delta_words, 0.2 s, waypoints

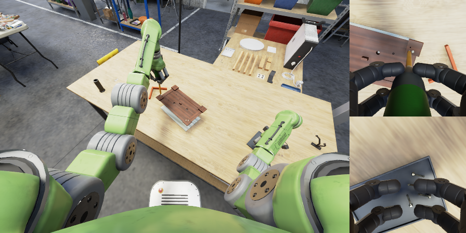R 539 735 264, 3 99 -14, -94 -1 -33, 14, tips 18 -15 130, 18 15 130, -18 15 131, -18 -15 131. L -93 487 568, 2 100 -1, -83 3 56, 9, tips 19 13 130, 18 -12 130, -18 -8 129, -18 11 129. Base. Camera 764, 0 84 54, 100 0 0

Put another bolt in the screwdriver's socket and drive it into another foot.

R down 6 away 1 tipright 1 close 1t500500500i500500500m500500500r500500500 L left 3 down 10 away 1 tipaway 0 close 9t500487490i501524479m502518488r501476480 B500500500
